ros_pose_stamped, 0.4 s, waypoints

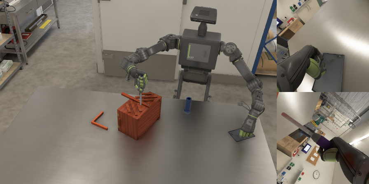R 764 -270 1167, 98 17 -11, -18 98 -9, 0, tips 35 63 103, 20 37 69, 5 36 68, -9 33 63, -22 38 54. L 562 367 782, -2 -10 -99, -97 26 0, 1, tips 17 -35 107, 18 -59 108, 6 -44 74, -10 -40 66, -21 -39 59. Base. Camera 1984 52 2090, -77 -21 -60, -27 96 1
right_pose: {position: {x: 0.7641, y: -0.2700, z: 1.1668}, orientation: {x: -0.097, y: 0.739, z: 0.027, w: 0.666}}
right_gripper: {position: 0.0000}
right_thumb: {thumb_x: 0.0349, thumb_y: 0.0633, thumb_z: 0.1030}
right_index: {index_x: 0.0197, index_y: 0.0368, index_z: 0.0690}
right_middle: {middle_x: 0.0051, middle_y: 0.0360, middle_z: 0.0682}
right_ring: {ring_x: -0.0090, ring_y: 0.0326, ring_z: 0.0635}
right_little: {little_x: -0.0223, little_y: 0.0379, little_z: 0.0543}
left_pose: {position: {x: 0.5622, y: 0.3669, z: 0.7823}, orientation: {x: 0.608, y: -0.792, z: 0.034, w: 0.042}}
left_gripper: {position: 0.0009}
left_thumb: {thumb_x: 0.0173, thumb_y: -0.0351, thumb_z: 0.1068}
left_index: {index_x: 0.0182, index_y: -0.0586, index_z: 0.1079}
left_middle: {middle_x: 0.0064, middle_y: -0.0436, middle_z: 0.0739}
left_ring: {ring_x: -0.0101, ring_y: -0.0400, ring_z: 0.0659}
left_little: {little_x: -0.0215, little_y: -0.0394, little_z: 0.0591}
base: {forward: 0.0000, left: 0.0000, turn_left: 0.000}

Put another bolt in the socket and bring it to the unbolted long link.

right_pose: {position: {x: 0.7638, y: -0.2701, z: 1.1672}, orientation: {x: -0.097, y: 0.741, z: 0.027, w: 0.664}}
right_thumb: {thumb_x: 0.0339, thumb_y: 0.0655, thumb_z: 0.1017}
right_index: {index_x: 0.0208, index_y: 0.0439, index_z: 0.0570}
right_middle: {middle_x: 0.0061, middle_y: 0.0440, middle_z: 0.0582}
right_ring: {ring_x: -0.0102, ring_y: 0.0434, ring_z: 0.0523}
right_little: {little_x: -0.0223, little_y: 0.0380, little_z: 0.0543}
left_pose: {position: {x: 0.5602, y: 0.3602, z: 0.7790}, orientation: {x: 0.624, y: -0.780, z: 0.038, w: 0.040}}
left_gripper: {position: 0.0013}
left_thumb: {thumb_x: 0.0173, thumb_y: -0.0351, thumb_z: 0.1071}
left_index: {index_x: 0.0176, index_y: -0.0584, index_z: 0.1077}
left_middle: {middle_x: 0.0060, middle_y: -0.0436, middle_z: 0.0745}
left_ring: {ring_x: -0.0102, ring_y: -0.0399, ring_z: 0.0659}
left_little: {little_x: -0.0213, little_y: -0.0395, little_z: 0.0592}
base: {forward: 0.0000, left: -0.0002, turn_left: 0.000}
